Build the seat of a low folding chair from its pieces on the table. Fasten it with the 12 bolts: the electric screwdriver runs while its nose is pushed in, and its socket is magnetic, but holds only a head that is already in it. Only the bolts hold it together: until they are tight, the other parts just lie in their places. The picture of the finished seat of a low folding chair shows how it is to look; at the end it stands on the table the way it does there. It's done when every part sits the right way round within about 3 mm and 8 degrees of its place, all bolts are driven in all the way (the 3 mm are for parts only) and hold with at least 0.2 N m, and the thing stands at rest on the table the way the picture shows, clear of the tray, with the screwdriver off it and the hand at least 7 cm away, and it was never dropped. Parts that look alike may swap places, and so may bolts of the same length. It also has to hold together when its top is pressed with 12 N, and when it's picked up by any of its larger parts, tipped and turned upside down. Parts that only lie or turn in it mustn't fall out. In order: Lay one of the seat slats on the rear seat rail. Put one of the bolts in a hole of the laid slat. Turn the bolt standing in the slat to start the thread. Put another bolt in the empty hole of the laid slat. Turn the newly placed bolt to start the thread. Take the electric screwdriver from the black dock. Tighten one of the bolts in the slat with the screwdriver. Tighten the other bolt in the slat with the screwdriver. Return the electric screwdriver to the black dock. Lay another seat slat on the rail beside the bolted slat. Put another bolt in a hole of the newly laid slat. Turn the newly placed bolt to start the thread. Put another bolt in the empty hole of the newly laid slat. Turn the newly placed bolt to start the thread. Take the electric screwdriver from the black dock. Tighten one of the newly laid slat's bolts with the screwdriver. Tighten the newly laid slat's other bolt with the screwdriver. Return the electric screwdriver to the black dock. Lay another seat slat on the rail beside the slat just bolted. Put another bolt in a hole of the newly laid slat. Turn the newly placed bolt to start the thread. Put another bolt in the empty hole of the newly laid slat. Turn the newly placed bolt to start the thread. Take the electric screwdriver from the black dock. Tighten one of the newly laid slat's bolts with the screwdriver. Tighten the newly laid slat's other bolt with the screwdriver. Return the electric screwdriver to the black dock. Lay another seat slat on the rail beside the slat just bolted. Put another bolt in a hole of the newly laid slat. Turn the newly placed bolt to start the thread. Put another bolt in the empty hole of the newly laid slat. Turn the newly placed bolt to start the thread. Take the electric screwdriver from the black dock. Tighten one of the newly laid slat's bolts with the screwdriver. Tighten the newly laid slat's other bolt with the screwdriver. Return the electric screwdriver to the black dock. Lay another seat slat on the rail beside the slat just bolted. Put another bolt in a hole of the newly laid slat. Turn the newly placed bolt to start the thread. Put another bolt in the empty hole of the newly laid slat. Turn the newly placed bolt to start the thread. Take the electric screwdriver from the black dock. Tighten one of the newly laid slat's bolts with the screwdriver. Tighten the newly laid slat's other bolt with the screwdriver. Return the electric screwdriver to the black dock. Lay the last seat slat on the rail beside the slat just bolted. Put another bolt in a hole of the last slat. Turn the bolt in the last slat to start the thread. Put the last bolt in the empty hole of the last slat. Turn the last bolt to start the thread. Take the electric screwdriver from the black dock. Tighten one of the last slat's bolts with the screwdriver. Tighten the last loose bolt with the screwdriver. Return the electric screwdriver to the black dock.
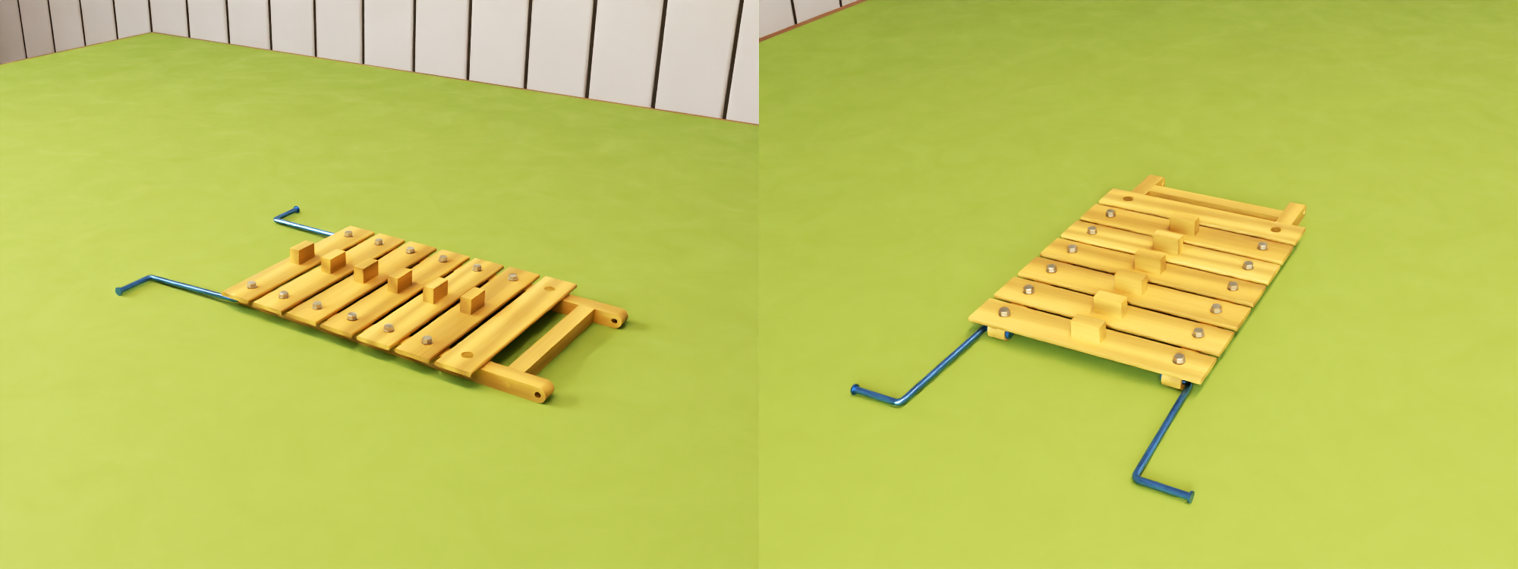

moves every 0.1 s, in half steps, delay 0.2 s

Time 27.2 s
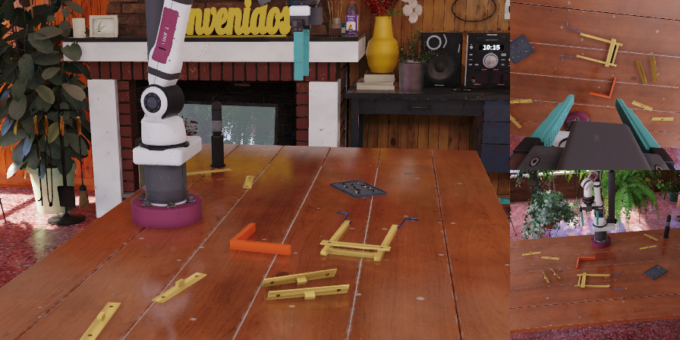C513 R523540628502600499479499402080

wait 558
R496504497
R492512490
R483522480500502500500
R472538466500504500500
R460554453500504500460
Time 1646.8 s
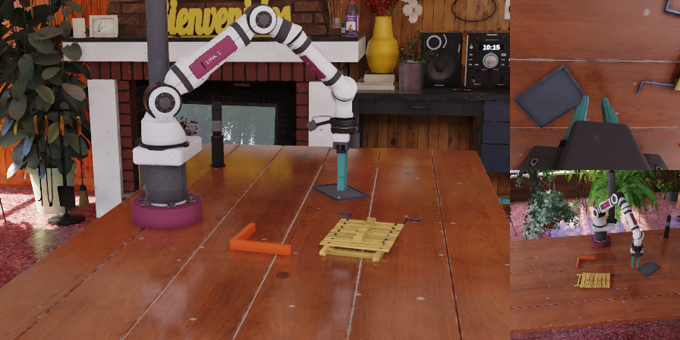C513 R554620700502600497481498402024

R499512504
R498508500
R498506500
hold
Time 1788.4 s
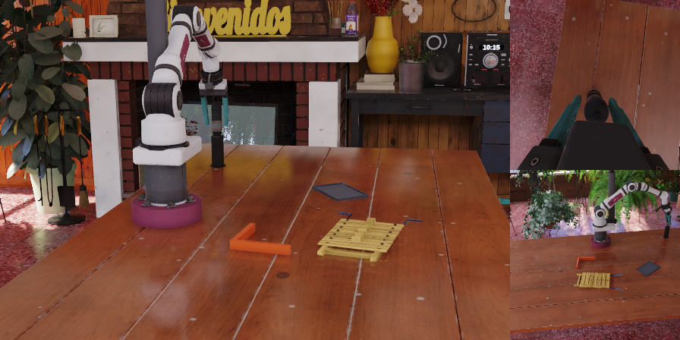C513 R470596811506595532599499483055

R500498500
R500490500
R500480500
R500470498
R500460498
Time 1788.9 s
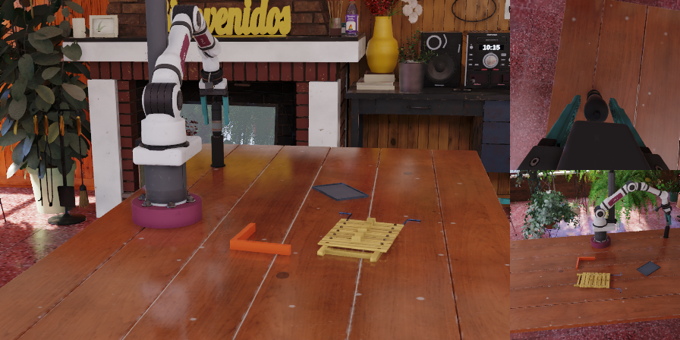C513 R470594810506595532599499483055

R502450500
R502444500
R500442500
R500446500
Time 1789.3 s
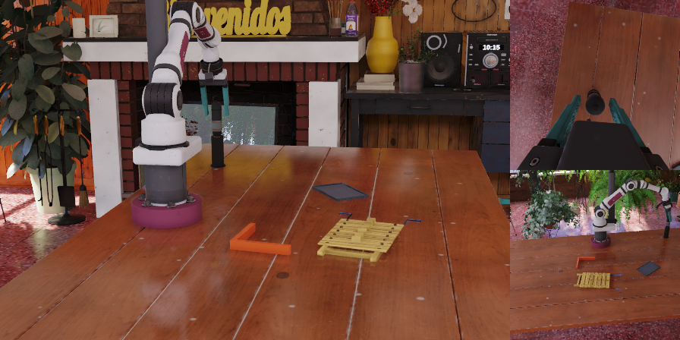C513 R470585810506595532599499483055

R500452500
R500462498
R500474500
R500484500
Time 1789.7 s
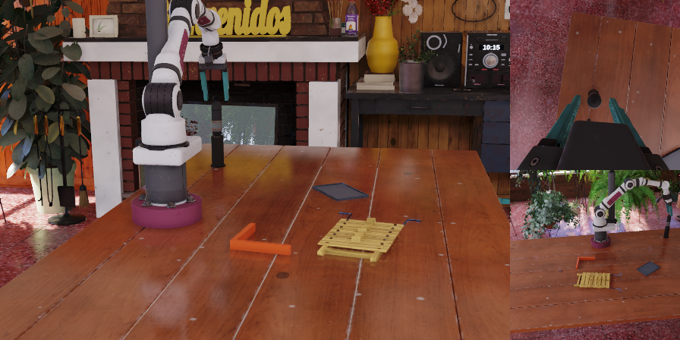C513 R470575810506595532599499483055

R500494500
hold
hold
hold
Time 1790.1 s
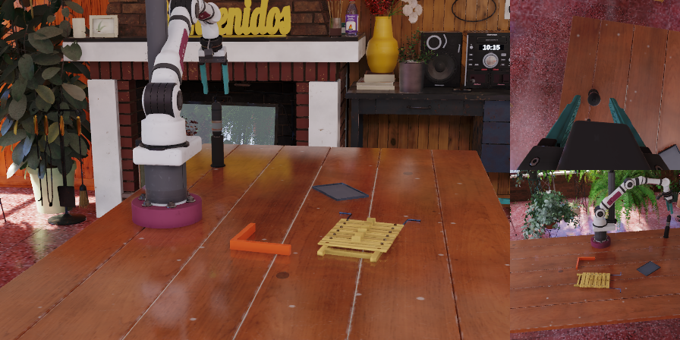C513 R470571810506595532599499483055

hold
hold
hold
hold
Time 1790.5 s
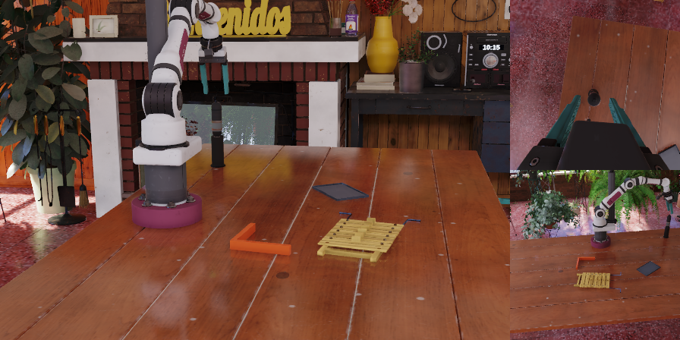C513 R470571810506595532599499483055

hold
hold
hold
hold
